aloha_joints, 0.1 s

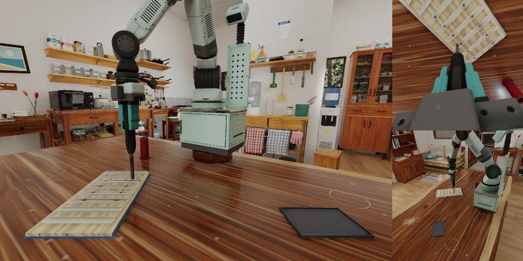R joints -22 34 -33 119 32 35 -35, 412 -62 198, 1 0 -100, 3 -100 0, 28. Camera 739 405 270, -82 -55 -16, -56 83 1
[-0.382, 0.588, -0.574, 2.083, 0.553, 0.616, -0.604, 0.30]

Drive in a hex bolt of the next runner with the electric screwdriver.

[-0.392, 0.585, -0.575, 2.085, 0.551, 0.617, -0.595, 0.00]
